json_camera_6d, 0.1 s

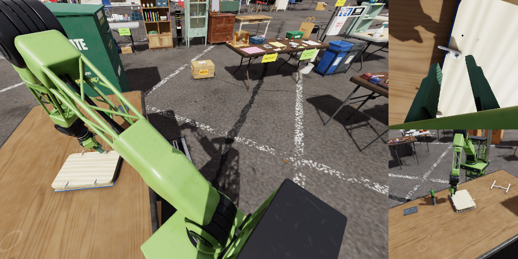R -565 124 893, 13 62 77, 59 58 -56, 36. Base. Camera 790, 0 -71 -71
{"arm": {"position": [-0.565, 0.124, 0.893], "rotation": [0.794, -0.533, 0.290, 0.593, 0.576, -0.563], "gripper": 0.036}, "base": [0.000, 0.000, 0.000]}

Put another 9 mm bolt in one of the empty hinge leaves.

{"arm": {"position": [-0.570, 0.089, 0.892], "rotation": [0.818, -0.478, 0.319, 0.570, 0.602, -0.559], "gripper": 0.036}, "base": [0.000, 0.000, 0.000]}
